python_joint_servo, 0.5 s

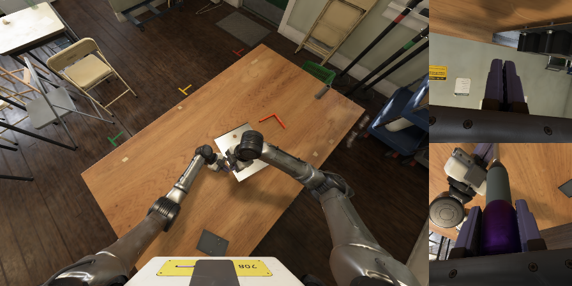R joints 35 31 -57 122 59 -100 136, 359 -81 278, -11 22 -97, -90 -44 1, 36. L joints 15 -4 -27 63 60 -87 78, 368 -68 72, -42 -72 -55, 86 -51 0, 2. Torso joints 520. Base. Head 0 69. Camera 216 0 883, 36 0 -93, 0 -100 0
right.servo_j([0.610, 0.536, -0.988, 2.131, 1.030, -1.749, 2.378])
right.gripper.move(0.036)
left.servo_j([0.256, -0.069, -0.472, 1.107, 1.042, -1.513, 1.360])
left.gripper.move(0.002)
torso.move(0.520)
base.move(0.000, 0.000, 0.000)
head.move(0.002, 1.200)

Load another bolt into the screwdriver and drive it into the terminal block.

right.servo_j([0.793, 0.541, -1.181, 2.062, 1.193, -1.752, 1.801])
right.gripper.move(0.000)
left.servo_j([0.255, -0.068, -0.472, 1.111, 1.044, -1.516, 1.362])
left.gripper.move(0.000)
